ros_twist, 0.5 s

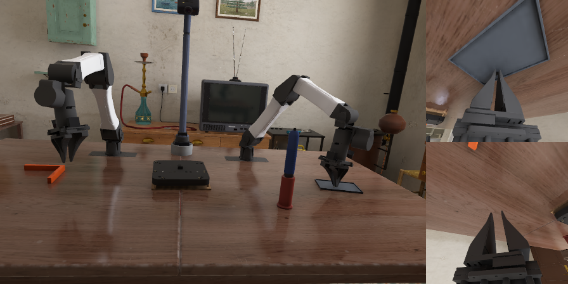R 471 -343 103, 21 19 -96, -68 74 -1, 18. L 395 562 20, 12 -17 -98, 85 53 1, 6. Camera 1360 -9 386, -97 11 -23, 10 99 7

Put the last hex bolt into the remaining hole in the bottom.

right_twist: {linear: {x: 0.000, y: 0.000, z: 0.000}, angular: {x: 0.00, y: 0.00, z: 0.00}}
right_gripper: {position: 0.018}
left_twist: {linear: {x: -0.001, y: -0.001, z: -0.006}, angular: {x: 0.00, y: 0.00, z: -0.04}}
left_gripper: {position: 0.005}
